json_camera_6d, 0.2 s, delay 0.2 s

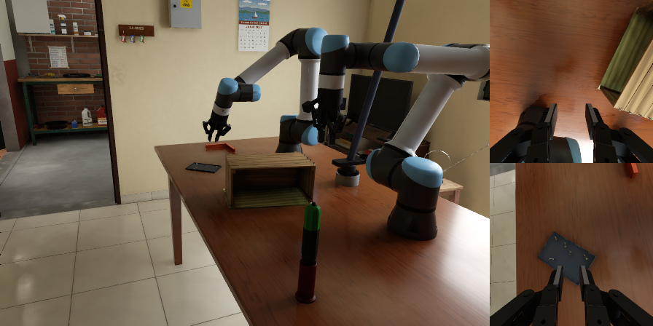R -144 -121 1625, -27 71 65, 95 9 30, 22. L 253 -82 1096, -2 95 32, -49 -28 82, 39. Camera 561, 2 -95 -31
{"right": {"position": [-0.144, -0.121, 1.625], "rotation": [-0.152, -0.702, 0.696, 0.951, 0.089, 0.298], "gripper": 0.022}, "left": {"position": [0.253, -0.082, 1.096], "rotation": [-0.870, 0.143, -0.472, -0.493, -0.284, 0.823], "gripper": 0.039}}

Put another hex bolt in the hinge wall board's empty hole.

{"right": {"position": [-0.182, -0.059, 1.679], "rotation": [-0.266, -0.895, 0.359, 0.886, -0.080, 0.456], "gripper": 0.022}, "left": {"position": [0.253, -0.082, 1.096], "rotation": [-0.870, 0.144, -0.471, -0.493, -0.283, 0.823], "gripper": 0.039}}
